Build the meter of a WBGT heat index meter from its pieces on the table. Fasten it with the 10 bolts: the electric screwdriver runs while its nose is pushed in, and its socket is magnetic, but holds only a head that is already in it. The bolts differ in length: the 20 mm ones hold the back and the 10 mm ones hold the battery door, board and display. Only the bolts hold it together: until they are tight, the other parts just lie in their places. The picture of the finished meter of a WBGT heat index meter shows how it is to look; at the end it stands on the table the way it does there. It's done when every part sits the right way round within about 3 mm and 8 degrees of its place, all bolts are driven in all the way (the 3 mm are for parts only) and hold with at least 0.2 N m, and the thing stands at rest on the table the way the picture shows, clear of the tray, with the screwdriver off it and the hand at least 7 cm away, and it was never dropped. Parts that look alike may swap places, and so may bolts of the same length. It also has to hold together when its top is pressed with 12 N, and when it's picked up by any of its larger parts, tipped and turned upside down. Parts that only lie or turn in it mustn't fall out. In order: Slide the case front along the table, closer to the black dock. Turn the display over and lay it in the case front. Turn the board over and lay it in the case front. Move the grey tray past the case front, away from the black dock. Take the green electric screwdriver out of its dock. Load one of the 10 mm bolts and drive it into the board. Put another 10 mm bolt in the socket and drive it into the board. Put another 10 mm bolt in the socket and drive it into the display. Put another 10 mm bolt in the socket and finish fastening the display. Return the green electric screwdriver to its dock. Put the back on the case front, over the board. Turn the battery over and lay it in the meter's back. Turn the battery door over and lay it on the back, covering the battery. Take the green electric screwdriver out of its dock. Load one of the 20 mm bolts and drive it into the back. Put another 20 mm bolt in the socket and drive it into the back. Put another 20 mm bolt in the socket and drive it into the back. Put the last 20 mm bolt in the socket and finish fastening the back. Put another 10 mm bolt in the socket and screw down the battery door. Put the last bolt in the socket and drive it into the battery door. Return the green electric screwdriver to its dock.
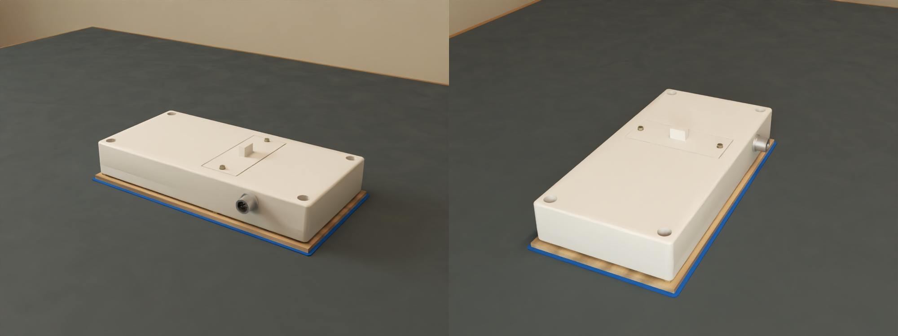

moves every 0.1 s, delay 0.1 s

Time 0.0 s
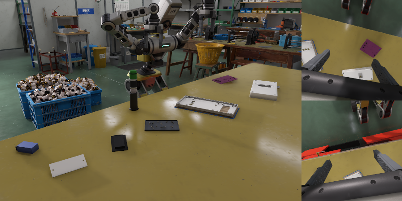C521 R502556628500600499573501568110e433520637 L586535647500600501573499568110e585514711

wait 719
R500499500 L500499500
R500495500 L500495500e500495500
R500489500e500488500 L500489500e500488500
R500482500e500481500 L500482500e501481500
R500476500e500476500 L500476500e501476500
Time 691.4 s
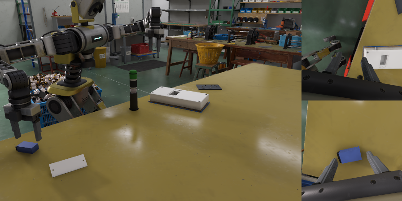C521 R388608445501600499597499477076e334546493 L503561619499600498573499431050e487530686

R527468522e505497493
R531468524
R533471525
R535477528e515498481
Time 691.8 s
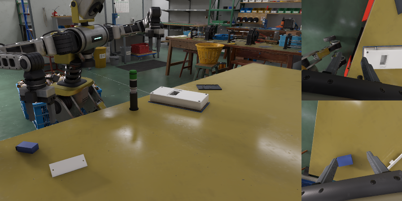C521 R400595455501600499597499477076e336545491 L503561619499600498573499431050e487530686

R537484530
R539491530
R539495531
R539496531
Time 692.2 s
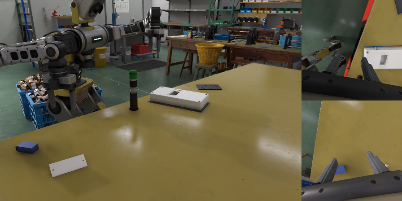C521 R416589468500600499597499477076e344543482 L503560619499600498573499431050e487531686

R539496531
R539497531
R539498532
R540497531
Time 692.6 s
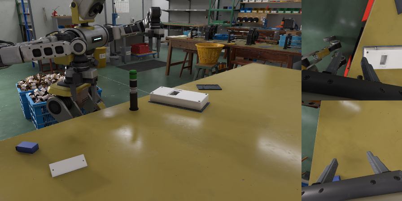C521 R433587482501600499597499477076e360540470 L503561619499600498573499431050e487531686

R540497531e555488481
R540497532
R539496532e558486491
R539493530 Le500501500
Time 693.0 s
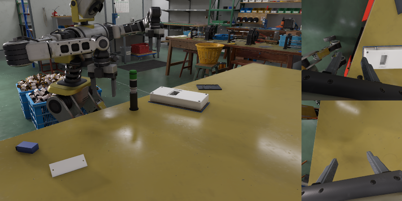C521 R451586496500600499597499477076e384535461 L503561619499600498573499431050e487529686

R538492529e555487502
R535491527
R530490523
R521494517
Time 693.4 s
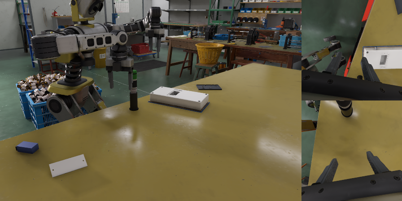C521 R466582508501600499597499477076e408530462 L503561619499600498573499431050e487529686

R512495509
R505497504
R501499501
hold
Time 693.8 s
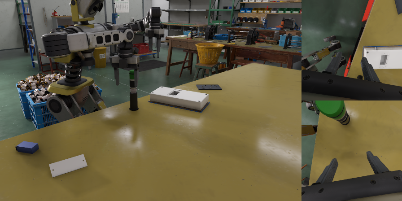C521 R471580512501600500597499477076e417528464 L503561619499600498573499431050e487529686

hold
hold
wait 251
R496501496
R487503490
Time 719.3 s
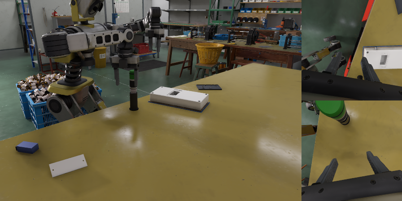C521 R471580512501600500597499477076e417528464 L503561619499600498573499431050e487529686

R476505482500500500505
R467507474
R462508469500500500497
R460508468
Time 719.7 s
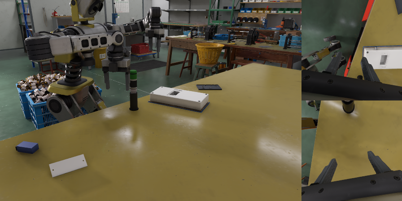C521 R459583503501600500597499477079e403531461 L503561619499600498573499431050e487529686

R460508469
R459508469
R459508468
R459507468
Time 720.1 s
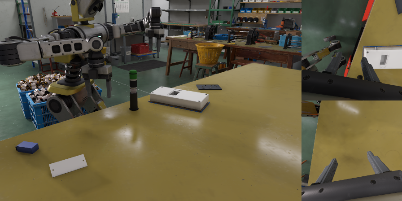C521 R442587489502600500597498477078e376535463 L503561619499600498573499431050e487529686

R459507469e450510525
R459507469
R460508469500500501504
R460508468e466505528
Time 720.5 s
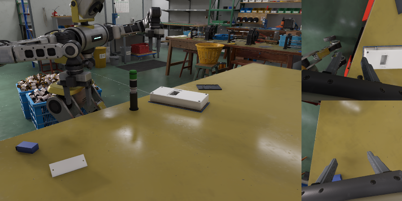C521 R424590475501600500597499477079e353539474 L503561619499600498573499431050e487530686

R460508469499500501497
R460508469
R460508468e480502524
R460507468500500500500 Le500498501
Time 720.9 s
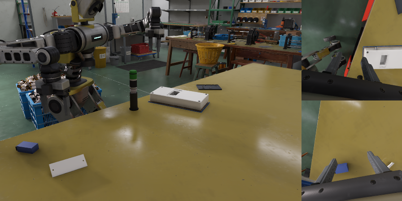C521 R406593461500600499597499477079e340540486 L503561619499600498573499431050e487530686

R461510469
R462515470
R468521474499500500506e495504508
R476530482
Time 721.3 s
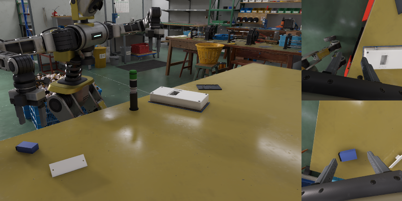C521 R390599447501600500597499477079e334541493 L503561619499600498573499431050e487529686

R486531489499500501497
R494524495
R499514499500500500500e501505499
hold
